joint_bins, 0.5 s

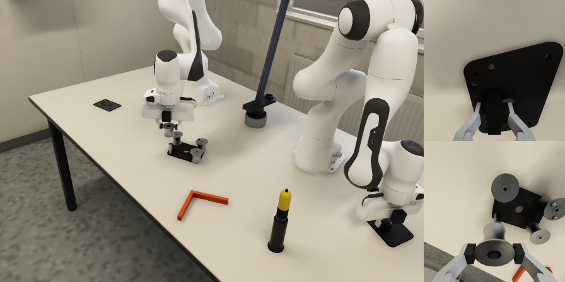R joints 11 15 25 137 -13 30 3, 456 -49 122, 0 0 -100, -69 72 0, 49. L joints -51 20 -11 156 40 6 -39, 184 709 21, 0 0 -100, -87 49 0, 16. Camera 1164 945 818, -58 -62 -53, -74 67 4

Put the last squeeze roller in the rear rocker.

132 136 126 124 121 125 131 125 128 128 128 128 128 128 128 0
